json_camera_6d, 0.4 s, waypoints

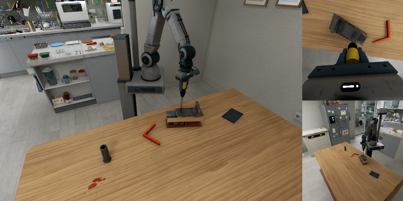R 203 -79 989, 2 81 59, -79 37 -48, 34. Base. Camera 811, -2 -81 -59
{"arm": {"position": [0.203, -0.079, 0.989], "rotation": [0.612, 0.455, -0.647, -0.791, 0.374, -0.485], "gripper": 0.034}, "base": [0.000, 0.000, 0.000]}

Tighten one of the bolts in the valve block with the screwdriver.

{"arm": {"position": [0.203, -0.076, 0.991], "rotation": [0.611, 0.454, -0.648, -0.791, 0.373, -0.485], "gripper": 0.024}, "base": [0.000, 0.000, 0.000]}
